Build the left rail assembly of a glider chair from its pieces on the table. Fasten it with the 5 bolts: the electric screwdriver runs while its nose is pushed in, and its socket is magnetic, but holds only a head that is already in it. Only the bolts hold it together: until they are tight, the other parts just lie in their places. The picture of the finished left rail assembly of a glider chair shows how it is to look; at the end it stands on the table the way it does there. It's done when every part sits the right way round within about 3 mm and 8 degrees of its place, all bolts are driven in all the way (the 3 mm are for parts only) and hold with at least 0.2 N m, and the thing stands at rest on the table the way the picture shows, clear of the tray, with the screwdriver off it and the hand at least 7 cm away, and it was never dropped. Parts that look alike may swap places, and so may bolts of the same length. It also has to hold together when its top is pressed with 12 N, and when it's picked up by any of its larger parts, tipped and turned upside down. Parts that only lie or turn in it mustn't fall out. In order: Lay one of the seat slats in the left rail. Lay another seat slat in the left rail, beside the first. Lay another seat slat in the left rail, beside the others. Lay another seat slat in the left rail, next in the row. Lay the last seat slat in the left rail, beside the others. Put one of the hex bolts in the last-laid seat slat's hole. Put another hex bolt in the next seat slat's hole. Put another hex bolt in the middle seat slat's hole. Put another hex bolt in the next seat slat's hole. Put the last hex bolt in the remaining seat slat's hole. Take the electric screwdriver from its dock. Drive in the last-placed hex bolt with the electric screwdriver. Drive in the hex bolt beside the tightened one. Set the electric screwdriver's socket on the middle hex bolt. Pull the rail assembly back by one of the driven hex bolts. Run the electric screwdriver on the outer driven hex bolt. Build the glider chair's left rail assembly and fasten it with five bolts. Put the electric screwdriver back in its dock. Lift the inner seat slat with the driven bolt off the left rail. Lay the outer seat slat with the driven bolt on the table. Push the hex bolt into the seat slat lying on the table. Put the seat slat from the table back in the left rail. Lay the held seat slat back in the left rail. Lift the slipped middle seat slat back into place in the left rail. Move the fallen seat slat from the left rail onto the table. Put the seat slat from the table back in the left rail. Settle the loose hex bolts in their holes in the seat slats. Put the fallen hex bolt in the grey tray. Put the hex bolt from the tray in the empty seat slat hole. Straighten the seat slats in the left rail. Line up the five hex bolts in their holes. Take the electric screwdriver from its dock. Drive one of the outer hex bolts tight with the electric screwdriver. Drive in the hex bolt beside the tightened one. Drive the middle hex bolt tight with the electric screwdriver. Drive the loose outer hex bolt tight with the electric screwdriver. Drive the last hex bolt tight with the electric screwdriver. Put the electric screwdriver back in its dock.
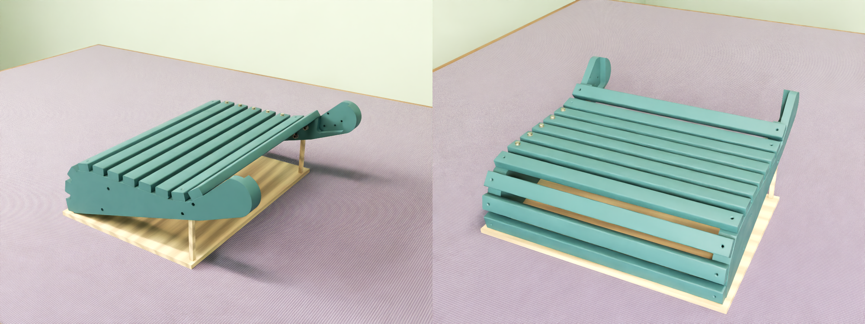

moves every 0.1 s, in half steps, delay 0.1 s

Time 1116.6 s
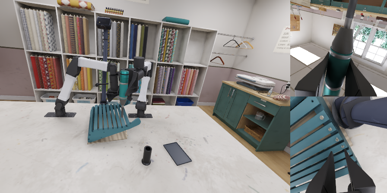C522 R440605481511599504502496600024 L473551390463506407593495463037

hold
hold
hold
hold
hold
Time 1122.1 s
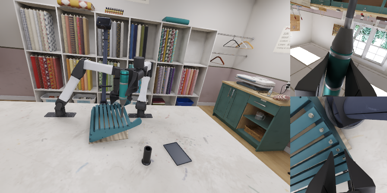C522 R443610485505600503501497600024 L473551390463506407593495463037

hold
hold
R502508501497502503476
hold
hold
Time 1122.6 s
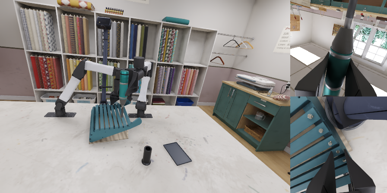C522 R443612485503600503501497600024 L473551390463506407593495463037

hold
hold
hold
hold
hold
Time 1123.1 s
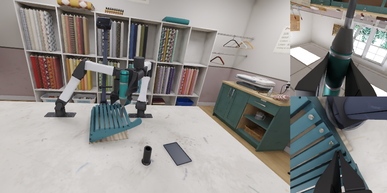C522 R443612485503600502502498600005 L473551390463506407593495463037

hold
hold
hold
hold
hold
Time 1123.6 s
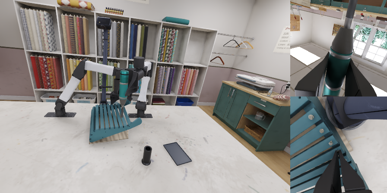C522 R443612485503600502502498600005 L473551390463506407593495463037

hold
hold
hold
hold
hold
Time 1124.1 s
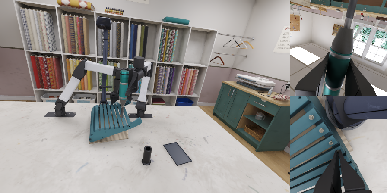C522 R443612485503600502502498600005 L473551390463506407593495463037

hold
hold
hold
hold
hold
